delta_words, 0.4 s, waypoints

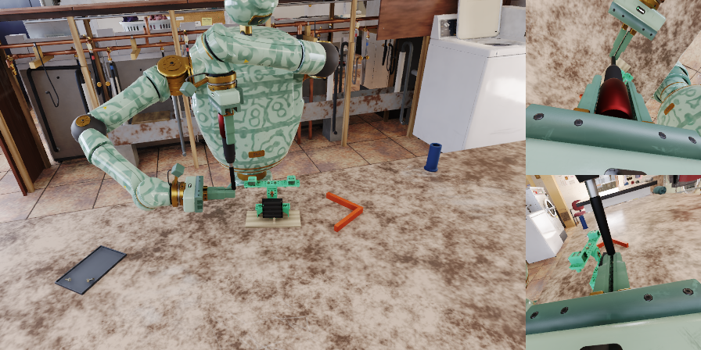R -109 489 777, 99 10 12, 12 0 -99, 3. L -101 325 779, 1 100 -1, -38 1 93, 36. Base. Camera 1392, -2 49 87, 100 5 0

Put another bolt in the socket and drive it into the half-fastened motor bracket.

R tipaway 0 open 10 L down 1 tipaway 0 close 36 B500500500
